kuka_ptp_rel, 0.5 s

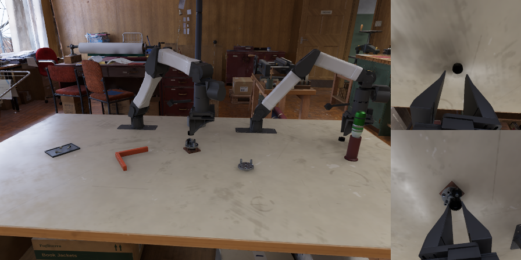R joints 54 35 68 77 90 -35, 307 3 81, 0 1 -100, -100 1 0, 25. L joints -76 37 72 70 88 5, 164 674 45, 3 0 -100, -99 16 -3, 44. Camera 1361 104 476, -94 -8 -35, -8 100 0

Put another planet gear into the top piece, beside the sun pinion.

R: PTP_REL {A1 1.91, A2 7.44, A3 -10.05, A4 2.48, A5 0.02, A6 -1.62}
R: GRIP(21.4)
L: PTP_REL {A1 0.00, A2 0.36, A3 -0.55, A4 0.16, A5 0.00, A6 0.00}
